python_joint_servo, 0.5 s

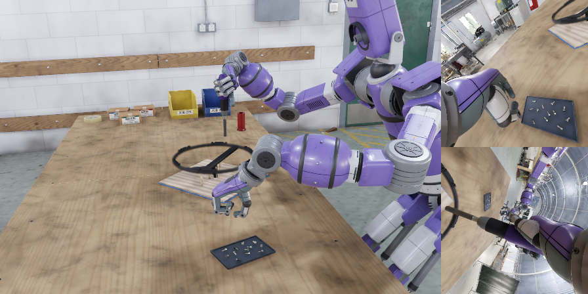R joints 80 43 -7 93 102 -78 -114, 605 -219 341, 85 39 -34, -42 91 -1, 0, tips 65 96 79, 21 45 90, 5 38 82, -11 33 72. L joints 98 54 -62 82 83 -59 -8, 622 268 123, -1 -3 -100, -86 51 -1, 2, tips 17 -34 106, 18 -60 107, 6 -43 74, -9 -40 66. Torso joints 361. Base. Camera 765 1236 646, -12 -94 -32, -99 14 -4
right.servo_j([1.395, 0.750, -0.120, 1.617, 1.785, -1.365, -1.981])
right.gripper.move(0.000)
right.move_thumb(0.065, 0.096, 0.079)
right.move_index(0.021, 0.045, 0.090)
right.move_middle(0.005, 0.038, 0.082)
right.move_ring(-0.011, 0.033, 0.072)
left.servo_j([1.702, 0.951, -1.083, 1.435, 1.442, -1.036, -0.142])
left.gripper.move(0.002)
left.move_thumb(0.017, -0.034, 0.106)
left.move_index(0.018, -0.060, 0.107)
left.move_middle(0.006, -0.043, 0.074)
left.move_ring(-0.009, -0.040, 0.066)
torso.move(0.361)
base.move(0.000, 0.000, 0.000)

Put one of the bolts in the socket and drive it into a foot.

right.servo_j([1.399, 0.752, -0.122, 1.617, 1.786, -1.369, -1.977])
right.move_thumb(0.064, 0.096, 0.080)
right.move_index(0.021, 0.043, 0.083)
right.move_middle(0.005, 0.039, 0.074)
right.move_ring(-0.011, 0.034, 0.066)
left.servo_j([1.585, 0.808, -1.085, 1.164, 1.447, -0.897, -0.398])
left.move_middle(0.006, -0.043, 0.075)
